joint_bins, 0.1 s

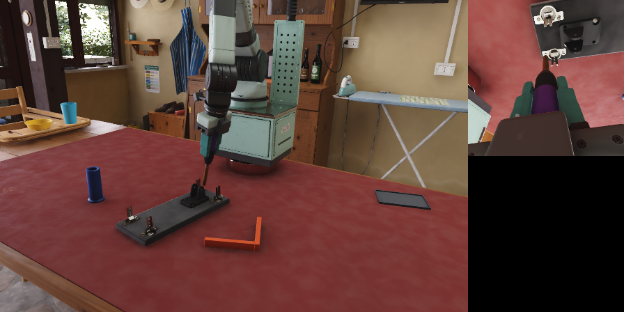R joints -10 33 9 127 -29 36 -37, 330 28 924, -13 -25 -96, 98 -17 -9, 30. Camera 1125 572 1240, -82 -47 -33, -51 86 2

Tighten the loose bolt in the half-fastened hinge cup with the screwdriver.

144 116 135 138 135 118 113 1
